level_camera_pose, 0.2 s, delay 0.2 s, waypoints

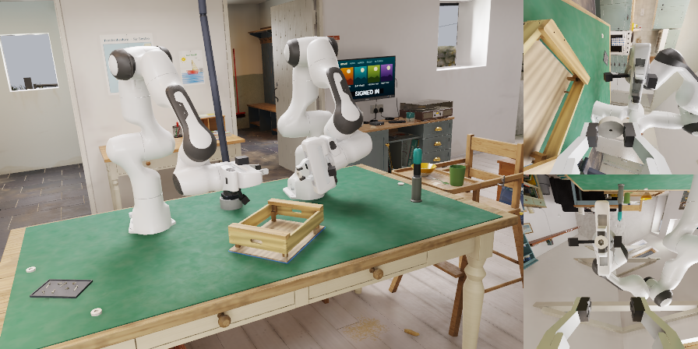R -27 371 1393, 91 0 41, -41 0 91, 44. L 111 403 1433, -89 24 -39, -22 -97 -9, 27. Camera 650, -2 27 96, 100 6 0
R493593598591500541459500591044 L528601608411524461478403491027

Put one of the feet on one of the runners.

L509594604409512460489401495000
